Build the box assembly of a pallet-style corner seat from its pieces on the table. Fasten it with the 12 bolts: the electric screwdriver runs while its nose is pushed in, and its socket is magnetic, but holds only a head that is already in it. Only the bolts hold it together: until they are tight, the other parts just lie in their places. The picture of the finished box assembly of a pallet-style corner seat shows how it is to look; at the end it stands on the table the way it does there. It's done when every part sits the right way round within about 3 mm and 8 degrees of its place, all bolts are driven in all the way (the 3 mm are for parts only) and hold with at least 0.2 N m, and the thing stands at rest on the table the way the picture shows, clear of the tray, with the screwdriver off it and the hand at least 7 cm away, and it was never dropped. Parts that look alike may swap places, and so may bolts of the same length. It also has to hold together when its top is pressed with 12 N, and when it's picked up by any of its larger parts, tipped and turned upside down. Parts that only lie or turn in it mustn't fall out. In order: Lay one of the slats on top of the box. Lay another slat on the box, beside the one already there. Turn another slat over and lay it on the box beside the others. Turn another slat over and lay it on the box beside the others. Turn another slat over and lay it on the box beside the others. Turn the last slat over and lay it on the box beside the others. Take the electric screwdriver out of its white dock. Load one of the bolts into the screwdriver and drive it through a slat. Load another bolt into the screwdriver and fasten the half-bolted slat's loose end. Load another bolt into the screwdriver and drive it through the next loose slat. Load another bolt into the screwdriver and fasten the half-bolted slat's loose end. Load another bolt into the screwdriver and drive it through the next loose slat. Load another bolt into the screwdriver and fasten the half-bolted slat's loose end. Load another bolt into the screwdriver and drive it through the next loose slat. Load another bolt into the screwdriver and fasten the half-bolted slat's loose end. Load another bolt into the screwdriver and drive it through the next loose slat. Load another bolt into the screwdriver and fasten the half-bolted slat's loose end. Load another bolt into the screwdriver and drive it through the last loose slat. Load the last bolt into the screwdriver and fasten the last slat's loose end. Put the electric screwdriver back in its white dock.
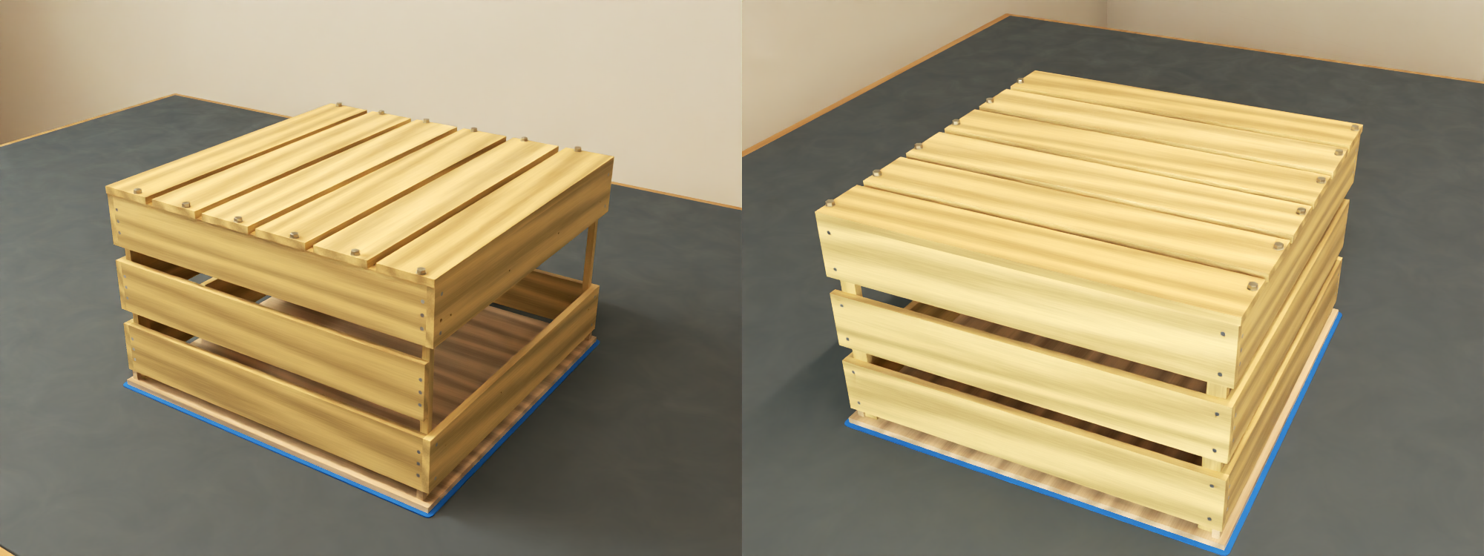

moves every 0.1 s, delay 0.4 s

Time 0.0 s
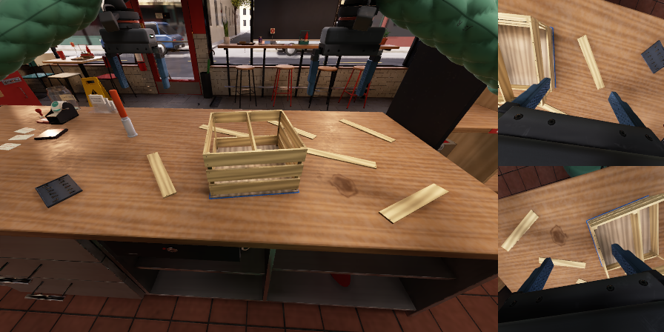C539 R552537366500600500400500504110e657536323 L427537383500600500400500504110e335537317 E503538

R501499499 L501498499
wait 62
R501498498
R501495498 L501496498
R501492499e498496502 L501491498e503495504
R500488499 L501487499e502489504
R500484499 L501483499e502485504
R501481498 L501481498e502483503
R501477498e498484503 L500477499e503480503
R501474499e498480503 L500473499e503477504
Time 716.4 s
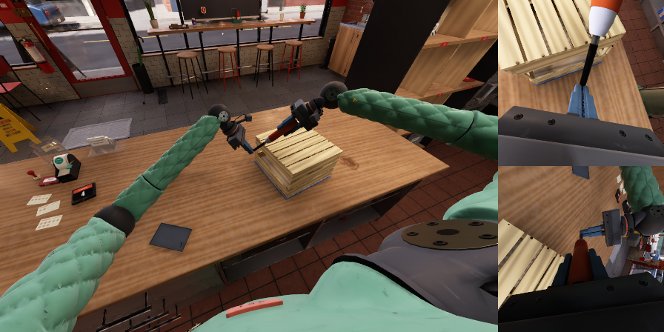C547 R531610400429570502430429504031e671571321 L502639402557582496494500400002e394633309 E479546

L503496498
L503496497
L501496497
L499497498
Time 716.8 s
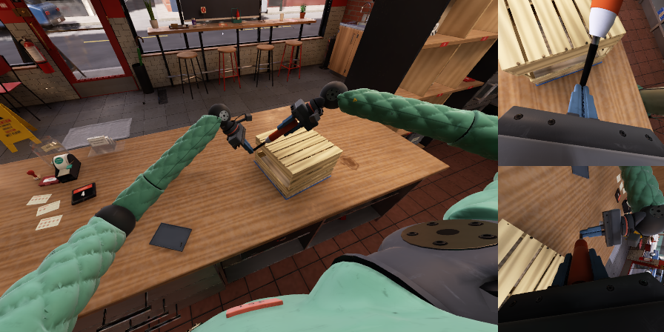C547 R531610400429570503430429504031e671571321 L503639402557582496494500400002e395632309 E479546

L498497499
L498498498
hold
L500497498
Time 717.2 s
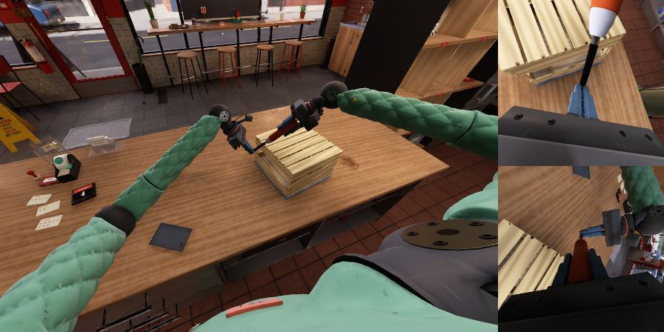C547 R531610400429570503430429504031e671571321 L503639402557582496494500400002e395633309 E479546

hold
hold
hold
hold
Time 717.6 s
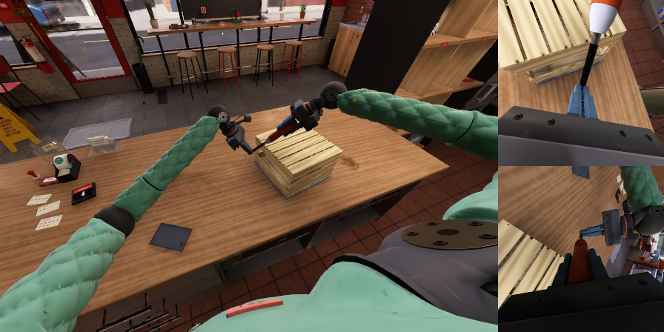C547 R531610400429570503430429504031e671571321 L502640402558582496494500400002e394633309 E479546

hold
L500496499500500499504
L499498499
L498499499
L495502499
L492505499
L490507499
L491508499
L493506499
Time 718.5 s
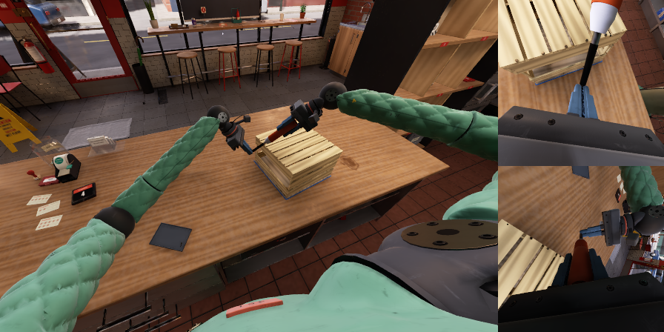C547 R530611400429570503430429504031e671571321 L501640402558581496494500400002e394633308 E479546

L494504499
hold
hold
hold
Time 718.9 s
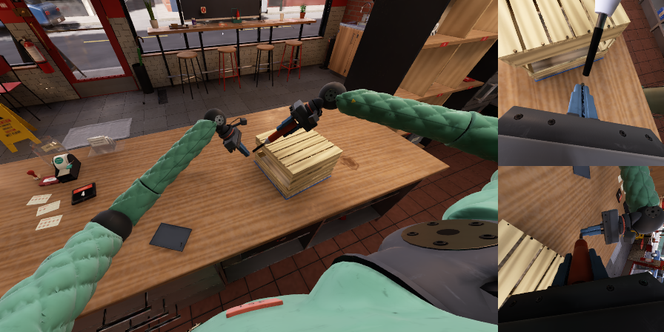C547 R530611400429571503429429504031e671572322 L498644402558581496494500400002e392635306 E479546

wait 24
L499499498501501500500
L496500496504505500500
L493502492507509501500
L487504487512517502500
L483507482516525503500
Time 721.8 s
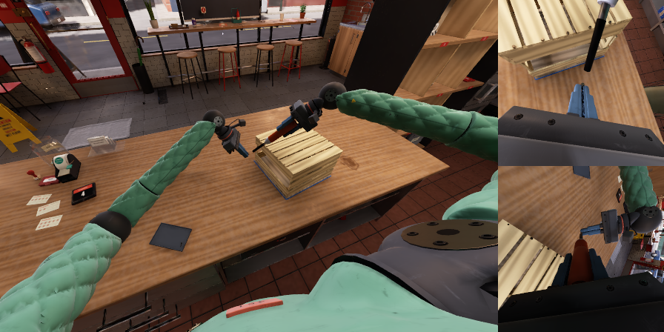C547 R530611400429571503430429504031e671572322 L497645402558581496494500400002e392635306 E479546

L478509478520532503500
L475510475523536504500e473493489
L473512474524538504500
L473512474523540504500
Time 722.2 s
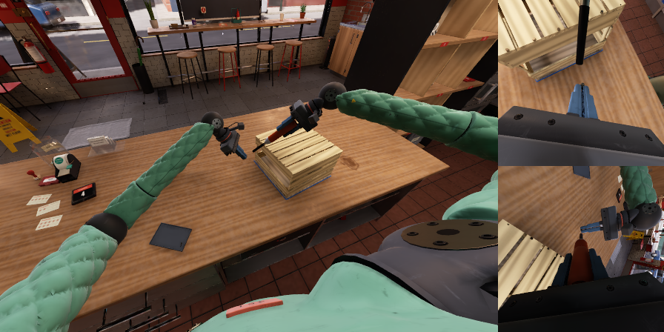C547 R530611400429571503430429504031e671572321 L494646399556582497480510403002e388635304 E479546

L474512474521540504500
L474511475520540505500
L474512475519540505500
L473513474519542505500e474487487
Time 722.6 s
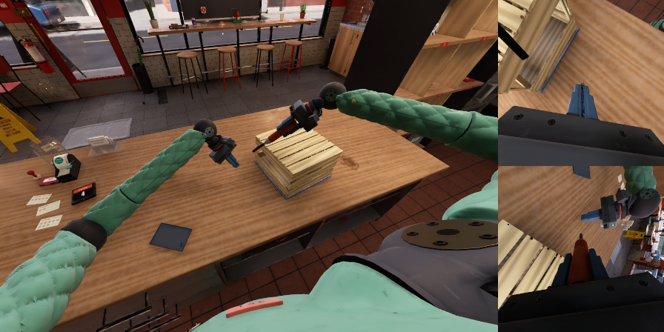C547 R531611400429571503430429504031e671572322 L484651389550587498435535433002e376633297 E479546

L473513474518542504500
L472512474518543504500
L474511474516542504500
L474511474515542505500
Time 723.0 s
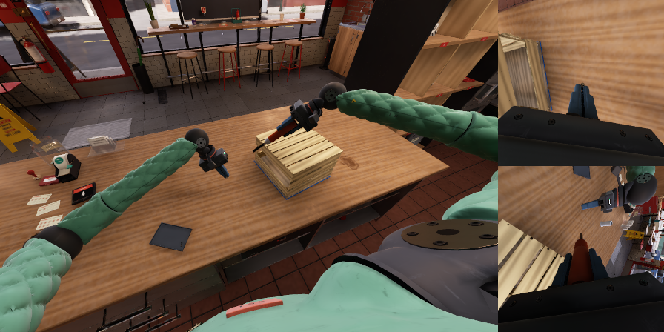C547 R531611400429571503430429504031e671572322 L474657379542591497409542493002e364630290 E479546

L473512474515543505500
L473512474514544505500
L474512474512543505500e480483488
L474512474511544505500
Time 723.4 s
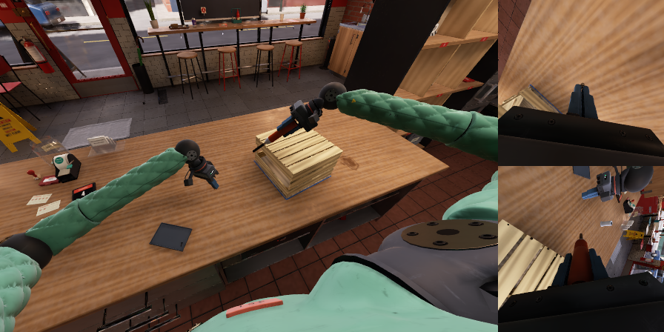C547 R531611400429571503430429504031e671572322 L462663368535594497424530557002e352624283 E479546

L473513475510544505500
L473513475510545505500
L474513476509544505500
L474513475508544505500
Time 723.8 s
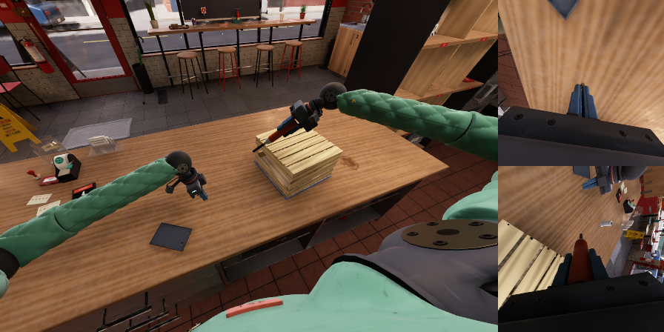C547 R531611400429571503430429504031e671572322 L451669357526597498474509596002e342618275 E479546

L474513475507544505500
L473513475506545506500e486482489
L474514475504544506500
L476514476503543505500
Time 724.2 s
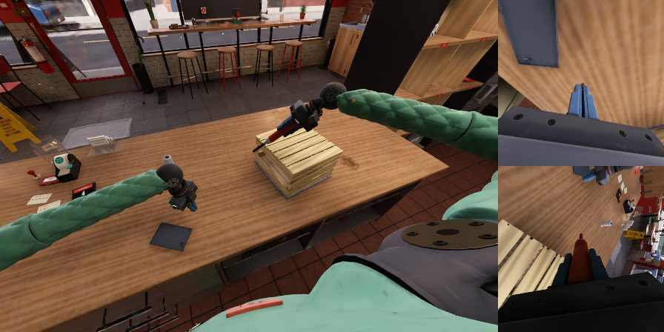C547 R531611400429571503430429504031e671572322 L440675347517599498538495592002e334611267 E479546

L478514478503539504500
L480512481502534504500
L484511485501525504500
L490511489500517502500
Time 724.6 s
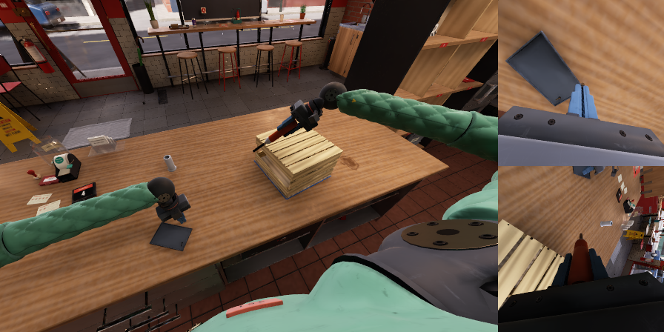C547 R531611400429571503430429504031e672572322 L430680338509600499583494555002e327604261 E479546

L493510492500510501500
L495508496500504501500
L498506498
L500504498
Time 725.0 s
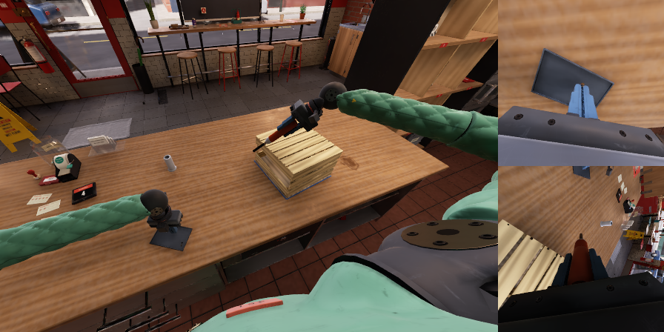C547 R531610401429571503430429504031e672572322 L420687330501600499600499502002e323600256 E479546

L500502498501500500500
hold
L499502498
L499502498499500499514
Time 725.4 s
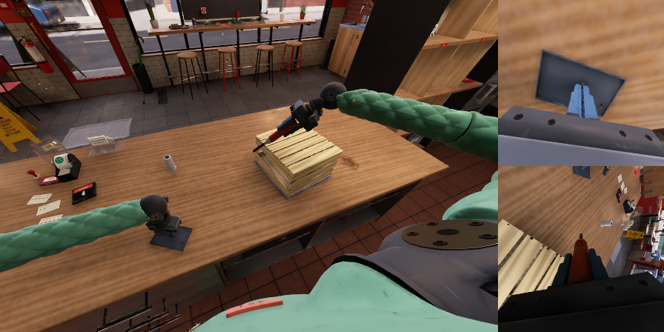C547 R531611401429571503430429504031e672572322 L418691328499600499600500492002e323600254 E479546

L500501498499500500508
L500501498500500500500
L500499499
hold
